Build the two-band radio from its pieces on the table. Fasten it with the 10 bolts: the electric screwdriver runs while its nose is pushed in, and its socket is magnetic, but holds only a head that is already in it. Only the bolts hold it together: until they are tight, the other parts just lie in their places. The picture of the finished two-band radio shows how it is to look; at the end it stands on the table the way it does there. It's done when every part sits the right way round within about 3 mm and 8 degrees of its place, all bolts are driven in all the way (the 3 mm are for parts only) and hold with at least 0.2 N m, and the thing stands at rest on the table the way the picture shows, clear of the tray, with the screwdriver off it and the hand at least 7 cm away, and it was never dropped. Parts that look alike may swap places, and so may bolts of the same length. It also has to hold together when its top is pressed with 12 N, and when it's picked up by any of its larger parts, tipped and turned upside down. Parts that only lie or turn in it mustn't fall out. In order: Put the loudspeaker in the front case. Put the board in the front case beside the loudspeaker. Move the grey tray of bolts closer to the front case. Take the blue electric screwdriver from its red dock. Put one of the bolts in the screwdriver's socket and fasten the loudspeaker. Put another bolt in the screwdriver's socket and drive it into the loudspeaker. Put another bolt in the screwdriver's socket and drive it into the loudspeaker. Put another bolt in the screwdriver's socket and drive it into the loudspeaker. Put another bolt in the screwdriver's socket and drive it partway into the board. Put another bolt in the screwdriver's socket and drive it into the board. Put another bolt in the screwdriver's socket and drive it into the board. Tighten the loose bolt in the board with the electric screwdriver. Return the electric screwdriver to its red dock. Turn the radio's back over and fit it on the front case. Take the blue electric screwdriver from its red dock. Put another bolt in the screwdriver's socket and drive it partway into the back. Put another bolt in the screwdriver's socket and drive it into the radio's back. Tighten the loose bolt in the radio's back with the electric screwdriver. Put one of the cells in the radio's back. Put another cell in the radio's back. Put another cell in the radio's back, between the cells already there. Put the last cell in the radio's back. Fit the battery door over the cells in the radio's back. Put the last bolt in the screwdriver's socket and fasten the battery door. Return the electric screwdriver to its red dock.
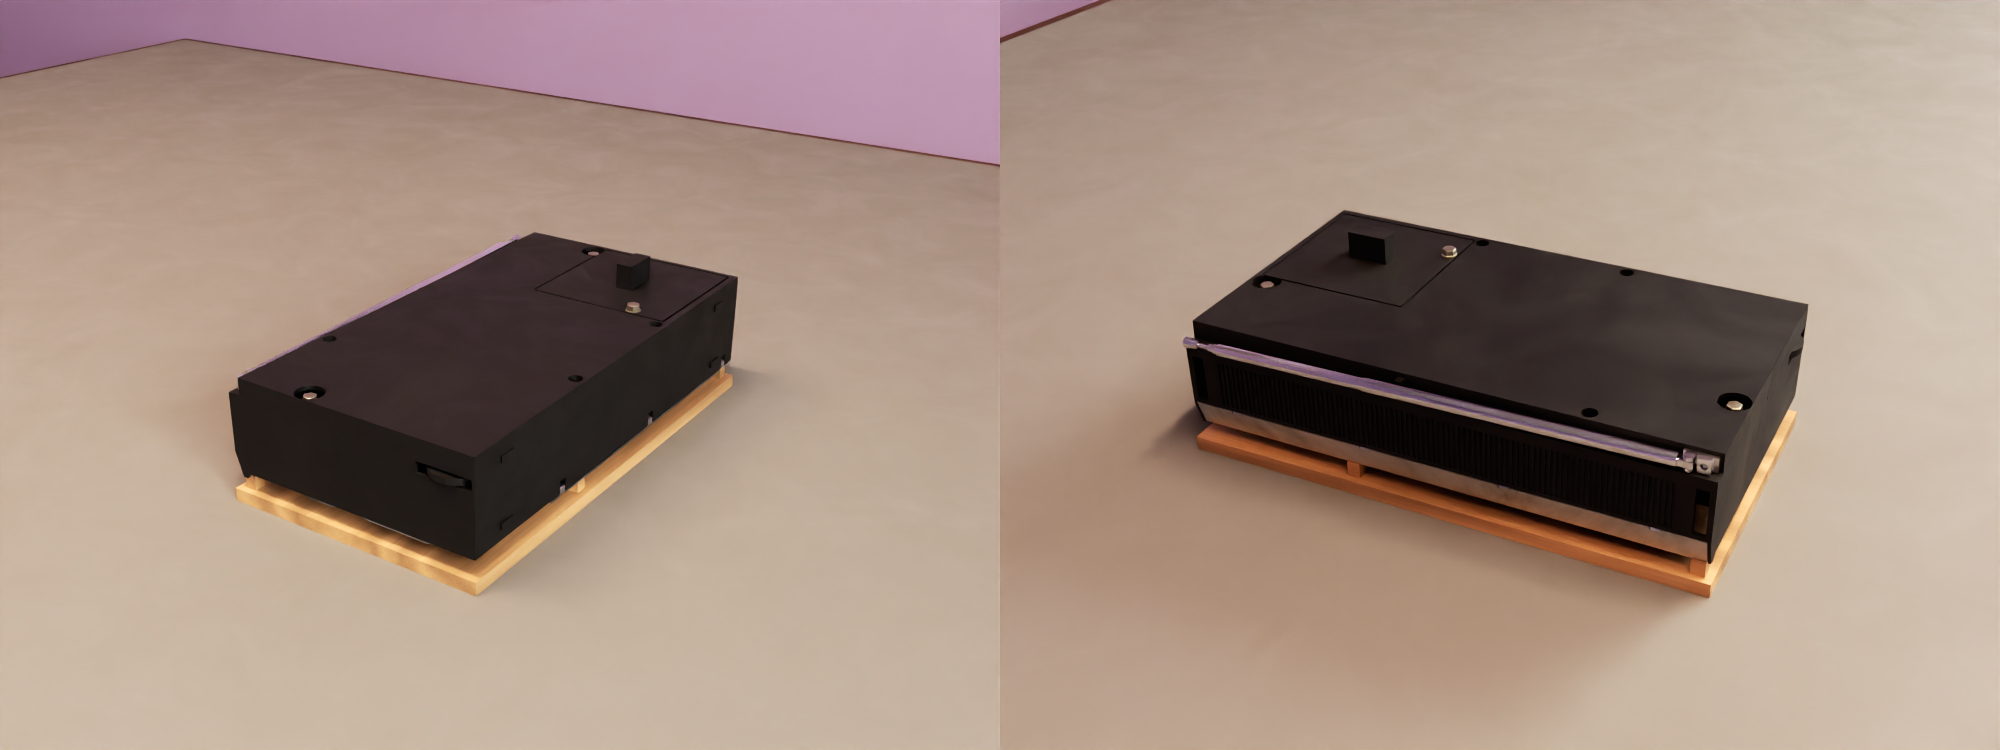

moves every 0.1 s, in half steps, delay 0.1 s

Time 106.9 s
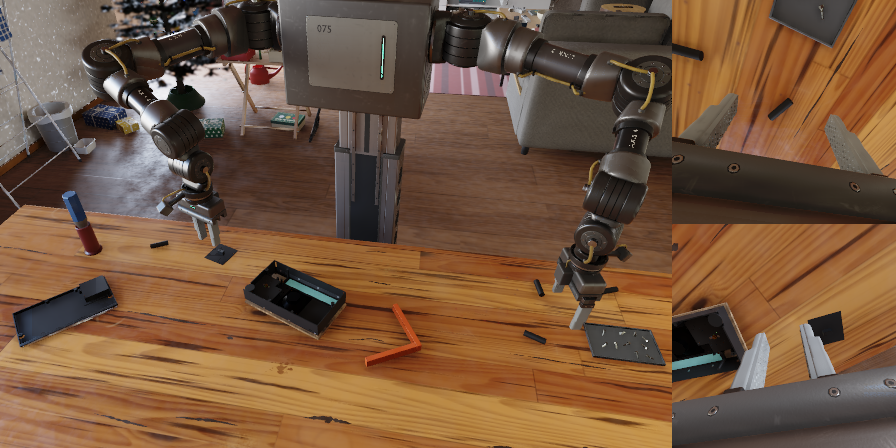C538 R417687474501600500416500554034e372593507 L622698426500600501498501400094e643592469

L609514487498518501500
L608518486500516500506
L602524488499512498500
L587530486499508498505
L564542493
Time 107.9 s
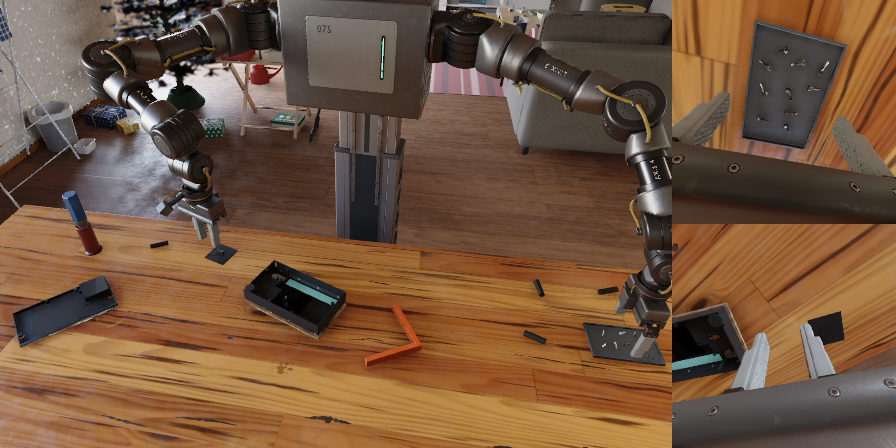C538 R417687474501600500416500554034e372593507 L655714422500600500484500401110e640602468

hold
hold
hold
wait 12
L500502500
L502512499
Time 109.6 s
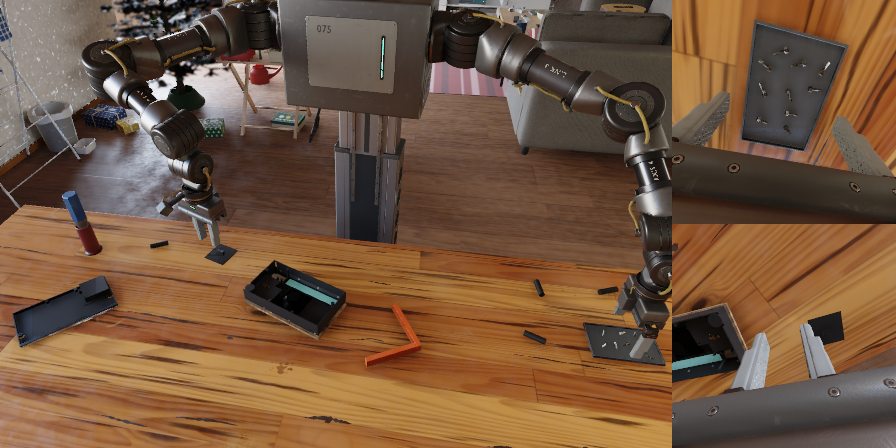C538 R416687474501600500416500554034e372593507 L655714422501600500484500401110e640603468

L503522498
L504530499
L502534499
L500530500
L498522501
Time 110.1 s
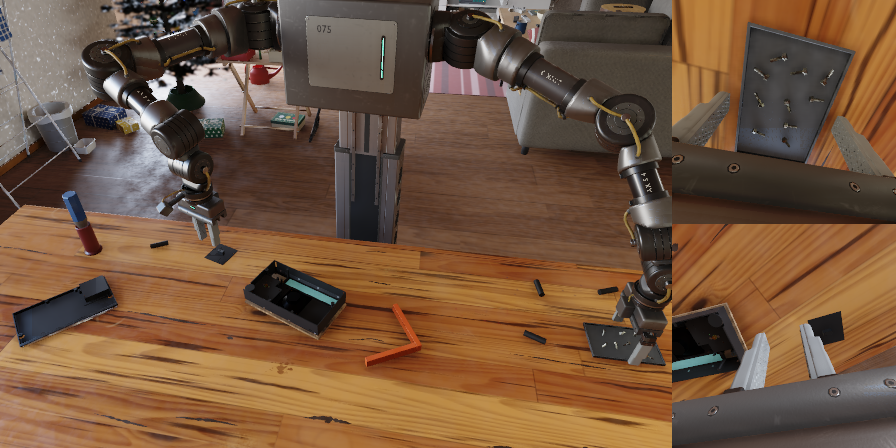C538 R417687474501600500416500554034e372593507 L656721422500600500484500401110e636609466

L500510500
hold
hold
L500498500500502500460
L500498500500502500460
L500500500500500500460
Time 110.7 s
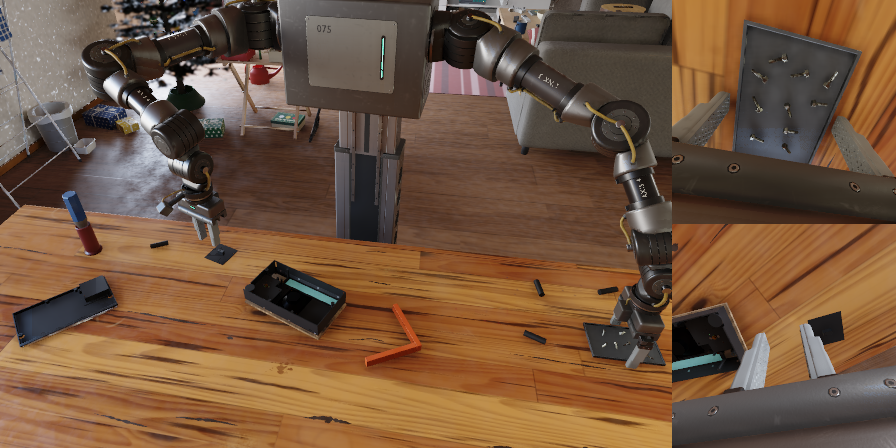C538 R416687474501600500416500554034e372593507 L656722422501600500483500401108e635611465

L500500500500500500460
L500500500500500500490
L500500500500500500490
L500500500500500500490
hold
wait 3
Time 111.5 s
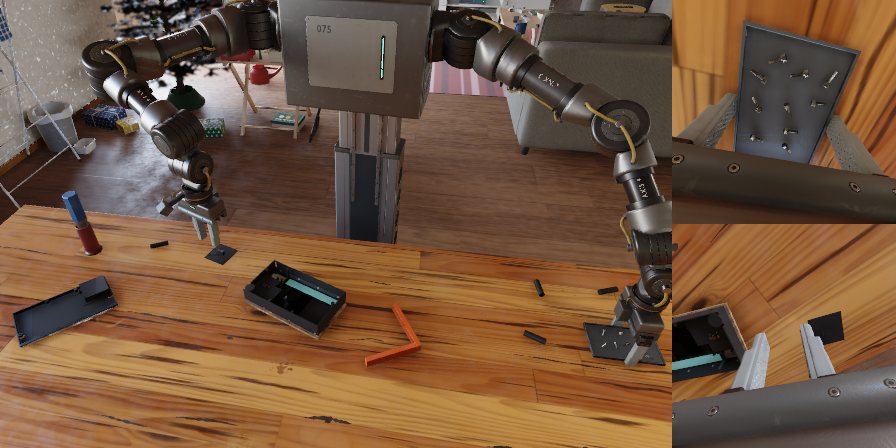C538 R416687474501600500416500554034e372593507 L656722422500600500483500401096e635610465

hold
hold
hold
hold
hold
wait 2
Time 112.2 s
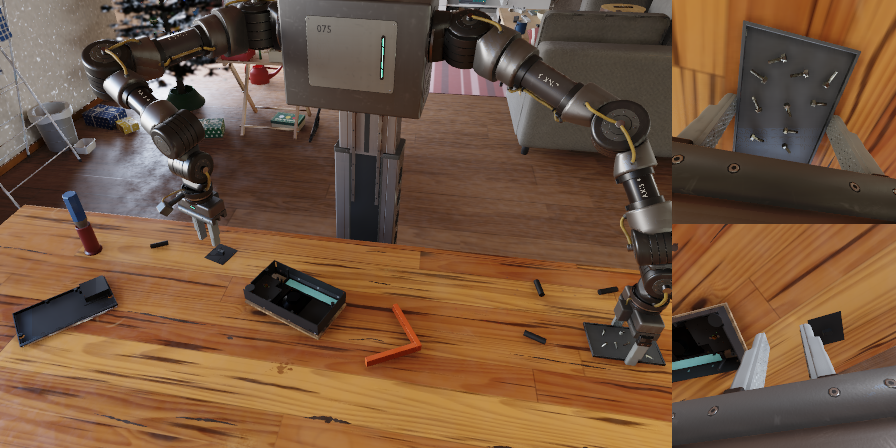C538 R416687474501600500416500554034e372593507 L656722422500600500483500401096e635611465

hold
hold
hold
hold
hold
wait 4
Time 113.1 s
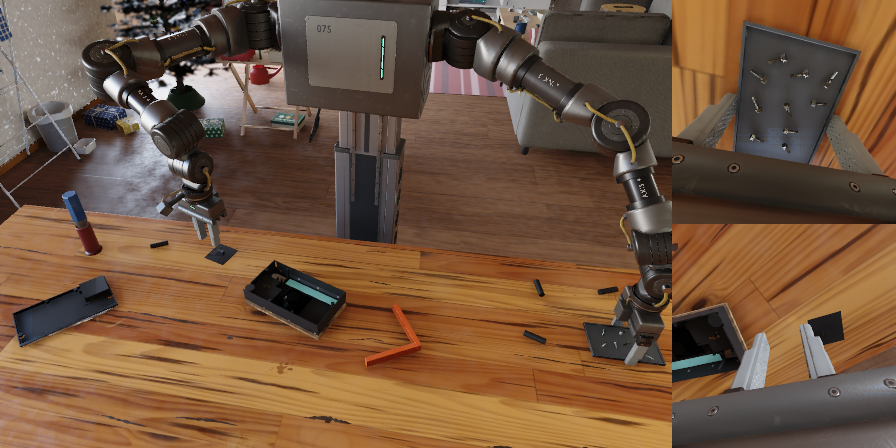C538 R417687474501600500416500554034e372593507 L656722422501600500483500401096e635611465

hold
hold
hold
hold
hold
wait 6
